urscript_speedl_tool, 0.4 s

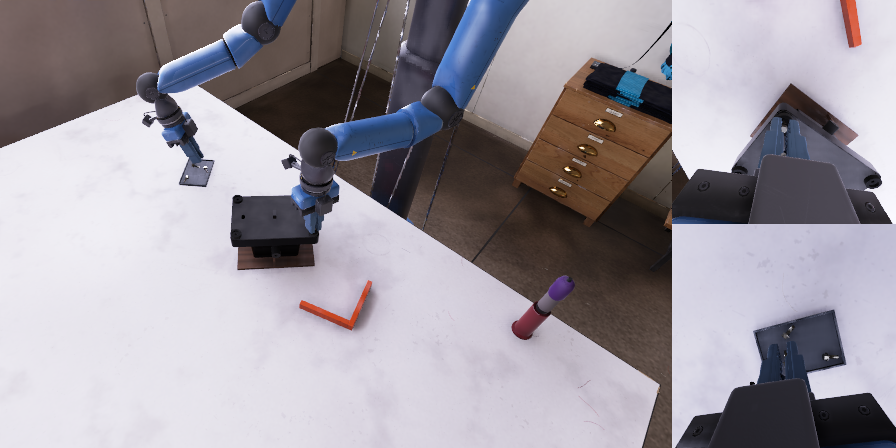R -339 789 923, 34 94 -3, -10 0 -100, 9. L 10 708 617, 1 100 -1, -83 0 -55, 8. Base. Camera 835, 7 75 66, 100 -9 0

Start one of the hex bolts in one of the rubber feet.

speedl(in_tool([0.000, 0.000, 0.000, 0.00, 0.00, 0.00]), a=5) # right
rq_move(229) # right
speedl(in_tool([0.000, 0.001, 0.009, -0.01, -0.01, -0.99]), a=5) # left
rq_move(255) # left
set_base([0.000, 0.000, 0.000])
